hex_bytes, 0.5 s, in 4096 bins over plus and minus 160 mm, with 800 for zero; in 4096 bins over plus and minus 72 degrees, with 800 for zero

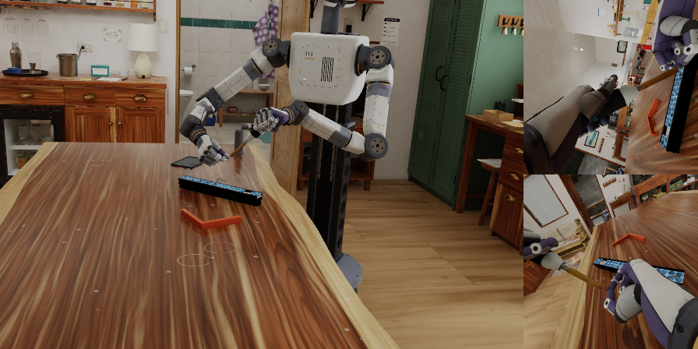R -93 484 1830, 84 52 -17, -20 0 -98, 0, tips 18 41 105, 19 54 107, 7 45 63, -11 43 56, -22 42 51. L 17 372 1758, -17 53 -83, 81 55 19, 0, tips 66 -96 78, 21 -32 80, 6 -26 64, -12 -25 56, -27 -27 50. Base. Camera 574, 1 28 96, 100 -5 0

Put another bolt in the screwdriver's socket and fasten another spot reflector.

800800800800800800FFF80080080080080080080080080080080080080080080086A7E582C800800800FFF800800800800800800800800800800800800800800800800800800
